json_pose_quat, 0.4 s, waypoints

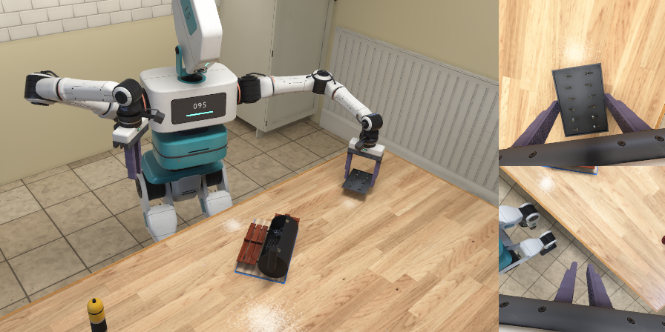R 373 -290 300, 0 0 -100, 76 -65 0, 21. L 383 592 55, 0 1 -100, -81 -59 -1, 96. Base. Camera 1522 -521 1094, -74 39 -55, 44 90 6
{"right": {"position": [0.373, -0.290, 0.300], "rotation": [0.001, 0.908, 0.419, -0.002], "gripper": 0.021}, "left": {"position": [0.383, 0.592, 0.055], "rotation": [0.006, -0.890, 0.455, 0.002], "gripper": 0.096}, "base": [0.000, 0.000, 0.000]}

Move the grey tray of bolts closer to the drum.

{"right": {"position": [0.372, -0.290, 0.300], "rotation": [0.002, 0.908, 0.419, 0.000]}, "left": {"position": [0.291, 0.487, 0.057], "rotation": [-0.001, -0.854, 0.521, -0.002], "gripper": 0.086}}
